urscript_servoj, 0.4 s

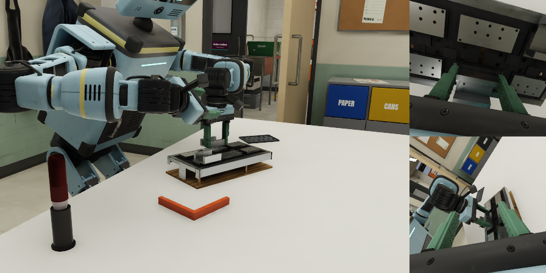R joints 91 79 -65 106 -18 54 -43, 486 -270 259, 20 96 -19, 72 -28 -64, 66. L joints 113 8 -90 99 -98 89 63, 427 -43 90, 2 -1 -100, -48 -87 0, 62. Torso joints 369. Base. Camera 851 -1163 422, -37 89 -25, 92 39 2
servoj([1.5944, 1.3851, -1.1329, 1.8465, -0.3181, 0.9339, -0.7484]) # right
rq_move(102) # right
servoj([1.9769, 0.1333, -1.5742, 1.7330, -1.7030, 1.5603, 1.0945]) # left
rq_move(111) # left
set_torso([0.369])
set_base([0.000, 0.000, 0.0000])

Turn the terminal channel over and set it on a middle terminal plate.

servoj([1.9715, 0.1280, -1.5767, 1.7202, -1.6948, 1.5640, 1.0873]) # left
rq_move(134) # left
